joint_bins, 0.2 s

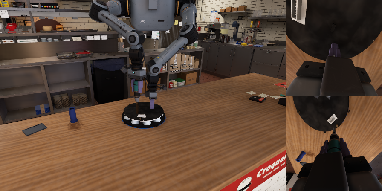R joints 85 15 -116 80 -62 0 12, 502 -93 243, 0 0 -100, 60 80 0, 36. L joints 64 -1 -127 70 -48 -13 82, 358 0 66, 0 0 -100, -99 -13 0, 0. Torso joints 623. Base. Camera 1440 -32 597, -92 -2 -38, -3 100 0

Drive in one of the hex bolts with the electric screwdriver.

122 116 128 118 129 127 127 2 126 127 127 124 130 129 126 0 128 128 128 128
